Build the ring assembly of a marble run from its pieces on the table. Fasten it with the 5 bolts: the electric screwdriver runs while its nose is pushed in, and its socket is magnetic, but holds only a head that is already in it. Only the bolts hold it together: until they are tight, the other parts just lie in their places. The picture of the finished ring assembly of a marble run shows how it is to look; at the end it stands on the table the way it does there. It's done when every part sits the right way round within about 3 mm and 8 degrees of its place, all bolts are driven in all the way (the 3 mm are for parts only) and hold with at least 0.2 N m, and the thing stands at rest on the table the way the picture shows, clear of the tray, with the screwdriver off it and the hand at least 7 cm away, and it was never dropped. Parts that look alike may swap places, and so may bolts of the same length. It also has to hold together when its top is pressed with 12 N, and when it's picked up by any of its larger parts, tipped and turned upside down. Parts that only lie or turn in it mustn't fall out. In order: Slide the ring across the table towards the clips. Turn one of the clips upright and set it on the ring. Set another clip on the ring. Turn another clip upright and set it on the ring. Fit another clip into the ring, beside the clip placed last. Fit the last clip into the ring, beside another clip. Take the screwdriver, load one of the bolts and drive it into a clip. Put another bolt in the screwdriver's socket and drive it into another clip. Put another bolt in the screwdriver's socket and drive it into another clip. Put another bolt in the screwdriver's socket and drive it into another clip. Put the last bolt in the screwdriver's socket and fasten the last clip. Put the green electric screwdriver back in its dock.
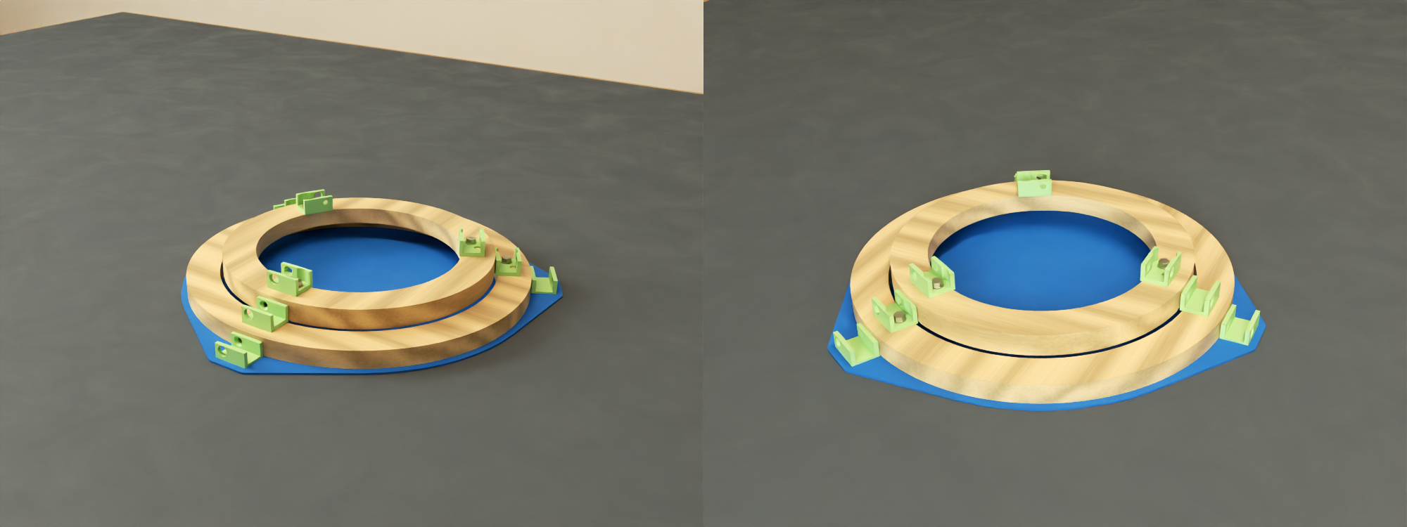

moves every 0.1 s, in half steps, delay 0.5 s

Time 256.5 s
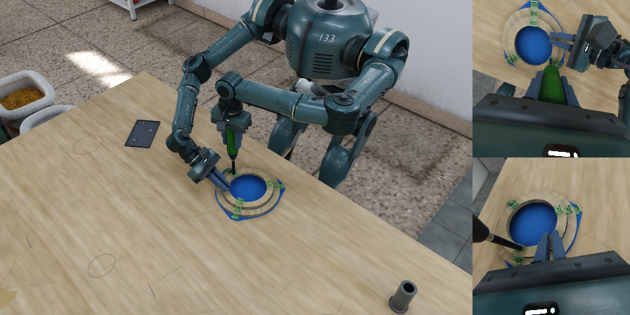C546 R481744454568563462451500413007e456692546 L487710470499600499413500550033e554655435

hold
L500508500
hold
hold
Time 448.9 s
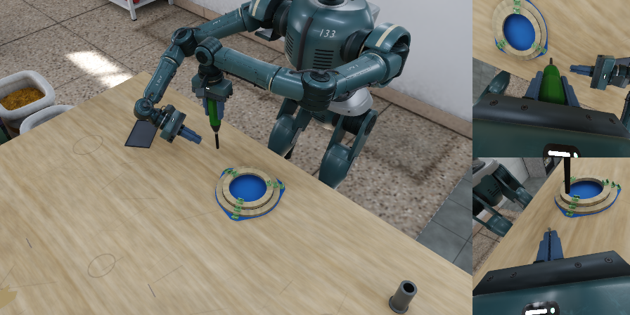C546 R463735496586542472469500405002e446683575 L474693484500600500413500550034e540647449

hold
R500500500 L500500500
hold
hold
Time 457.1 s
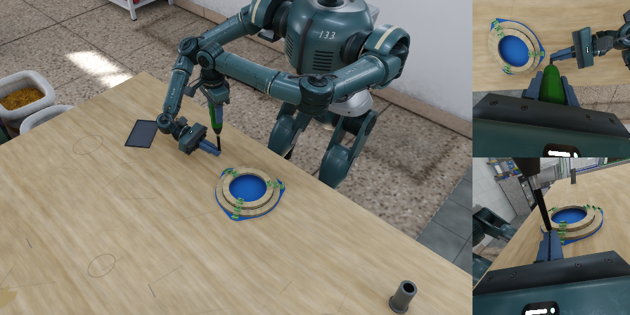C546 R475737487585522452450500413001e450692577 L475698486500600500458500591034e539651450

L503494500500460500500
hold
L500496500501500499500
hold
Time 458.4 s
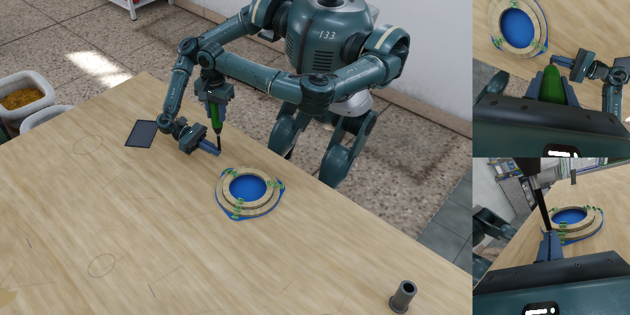C546 R475737487585522452451500413009e450692577 L475698487500600500413500550034e540650449

L500486500
L501484501
L501482501
L501482501
L500486500
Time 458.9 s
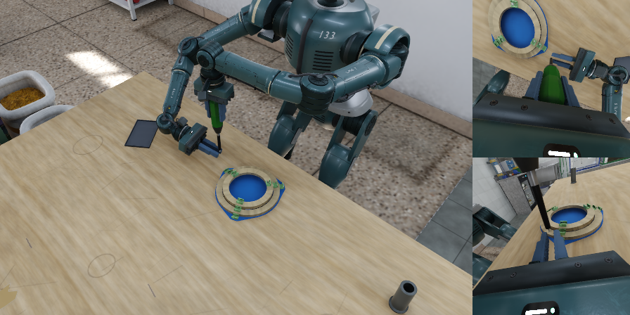C546 R475737486585522452451500413012e450692577 L475697486500600500413500550034e540649449

L500490500
L500494500
hold
hold
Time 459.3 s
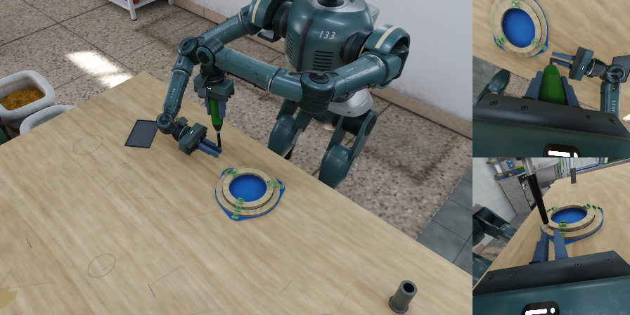C546 R475737486585522452451500413012e450692577 L475694487500600500413500550034e540648450

hold
hold
hold
hold
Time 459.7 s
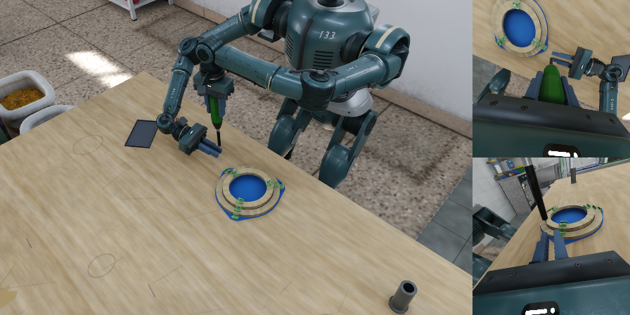C546 R475737486585522452451500413012e450692577 L475693487500600500413500550034e540647450

hold
hold
hold
hold
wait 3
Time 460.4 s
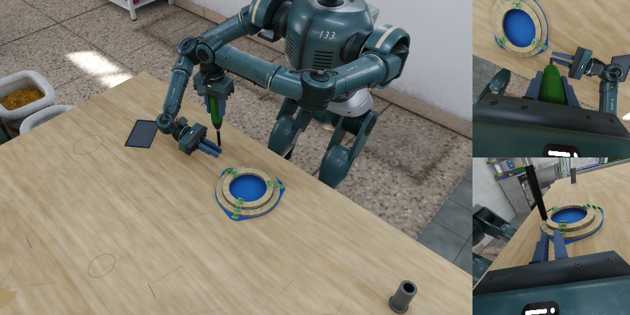C546 R475737486585522452451500413012e450692577 L475693487500600500413500550034e540647450

hold
hold
hold
hold
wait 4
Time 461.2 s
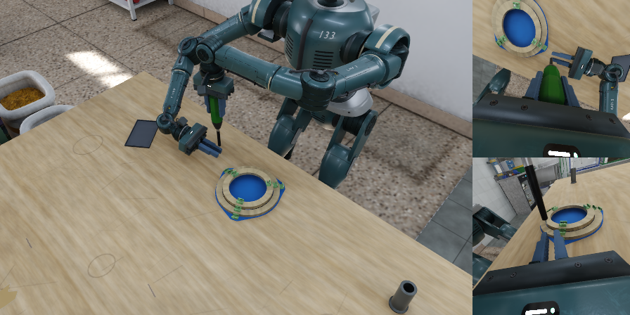C546 R475737486585522452451500413012e450692577 L475693487500600500413500550034e540647450

hold
hold
hold
hold
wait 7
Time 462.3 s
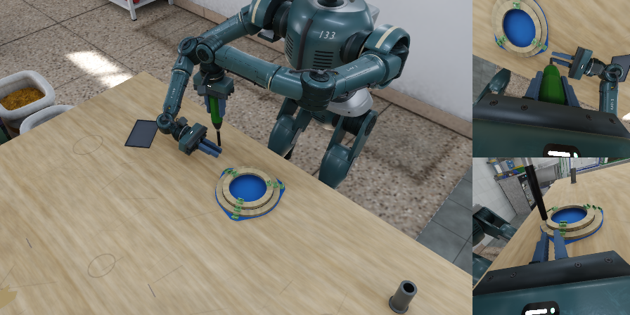C546 R475737486585522452451500413012e450692577 L475693487500600500413500550034e540647450

hold
hold
hold
hold
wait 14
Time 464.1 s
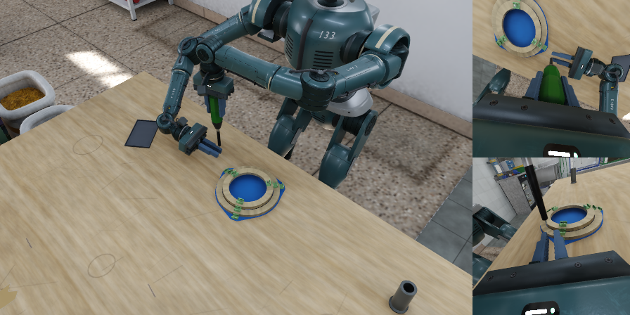C546 R475737486585522452451500413012e450692577 L475693487500600500413500550034e540647450

hold
hold
hold
hold
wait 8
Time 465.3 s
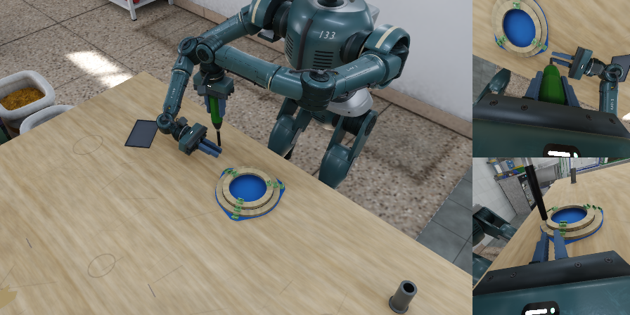C546 R475737486585522452451500413012e450692577 L475693487500600500413500550034e540647450

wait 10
L502498496
L506498489500500503500
L513494475
L521488457500500506500
R502498496 L526478442499500508500
R502496490503500503500 L531466430499498508500
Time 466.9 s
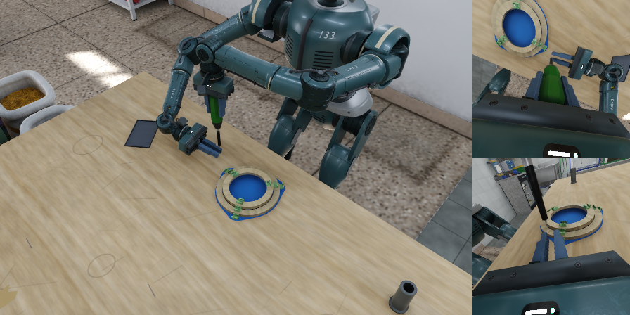C546 R475737486585522452451500413012e450692577 L475693487500600500413500550034e540647450

R506492479504500507503 L536462420499498508500
R509490468506500513500 L541468410499500511500
R511490455509500516496 L547480402498500513500
R512490444512502519500 L550490397498500513500
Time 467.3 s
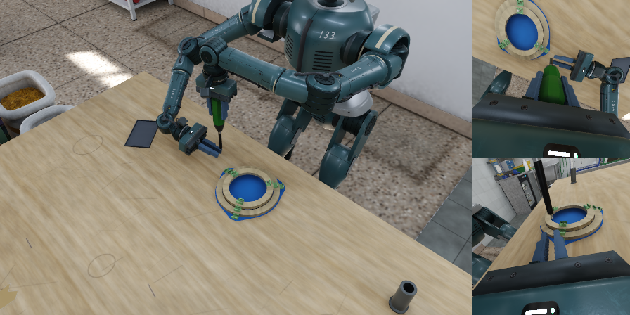C546 R475737487585522452451500413012e450692577 L478692480497600500413498550034e546647442

R514494437513502523497 L548504401499500511500
R516500430515502526500 L542516409501500510500
R514506429515500526500 L534538424499500508500
R511514431514500525500 L528562441498500507500
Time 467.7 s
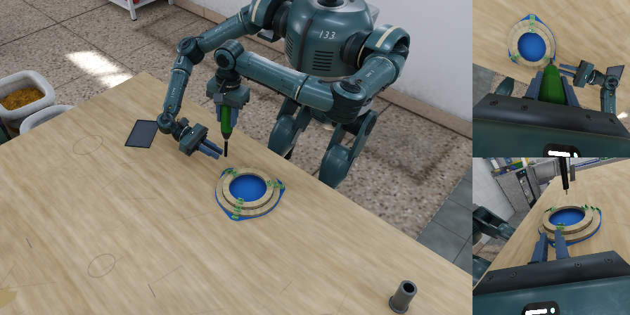C546 R476735481583529453451500413015e449689573 L486685463489599499413491549034e561646431

R508520442511502522500 L521574460498500504500
R508522455507502517500 L513568475
R506520468506500513500 L508550488
R504518478505500509500 L502528496
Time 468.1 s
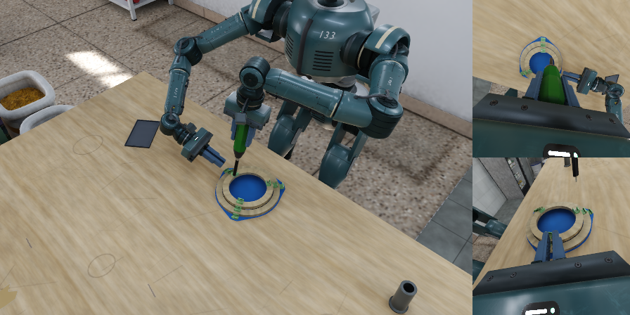C546 R479735468576547456450501414006e448684560 L496687443481598499414484549034e578651423

R502516485502500506500 L499512499
R502512493
R499508499
R500502500 L501496501500500503500
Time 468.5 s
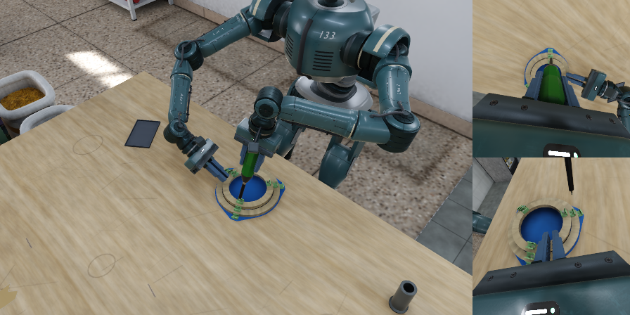C546 R481739457569561460449500414006e452681548 L499702435478598498415482549034e584658421

hold
hold
hold
hold
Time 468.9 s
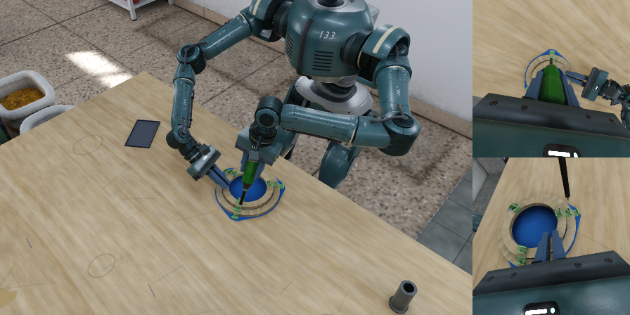C546 R481742454567564461450500414006e453682546 L499705434478598498415482549034e584659421

hold
hold
hold
hold
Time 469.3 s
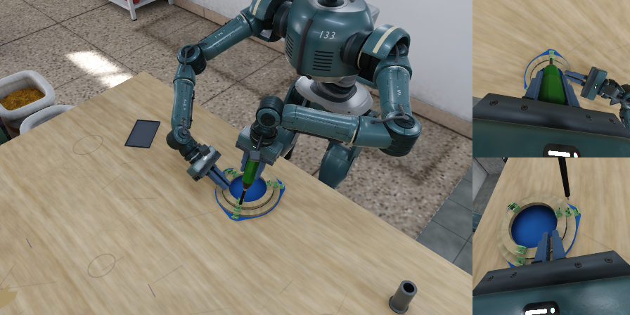C546 R481742454567564461450500414006e453682545 L499705435477597498415481549034e585659421

hold
hold
hold
hold
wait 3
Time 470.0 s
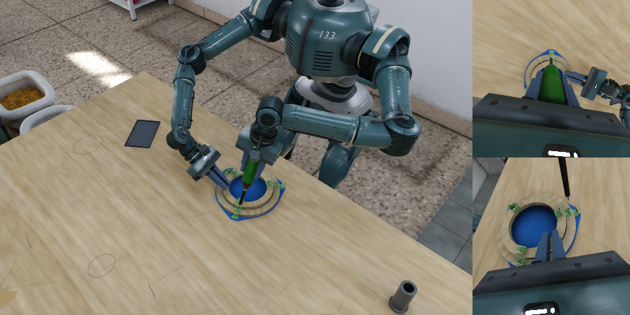C546 R481742454567564461450500414006e453682546 L499705435477597498415481549034e585659421

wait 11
L501502501
L501506504
L500508506
L500508506
L500508506
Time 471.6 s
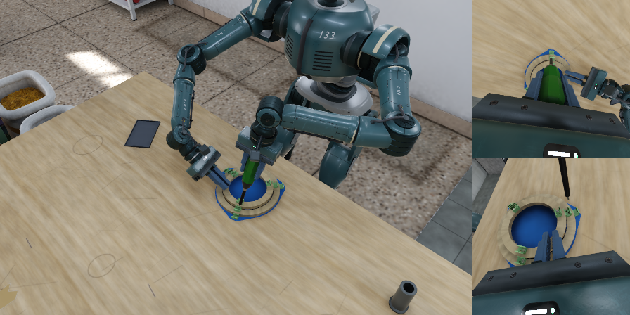C546 R481742454567564461450500414006e453682546 L499705435477597498415481549034e585659421

L501508504
L498508504
L500508506
L500508506
